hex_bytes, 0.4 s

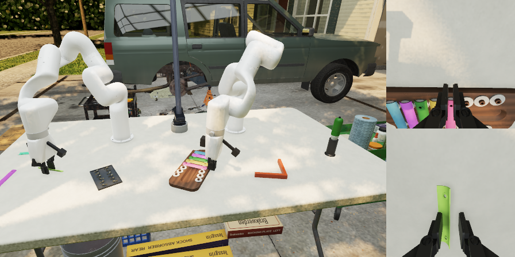R -631 573 873, 0 100 1, -22 1 -98, 26. L 81 554 863, -4 100 2, -37 1 -93, 8. Camera 1360, 0 41 91, 100 0 0

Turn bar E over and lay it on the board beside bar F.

800800800800800800FFF800800800800800800E65
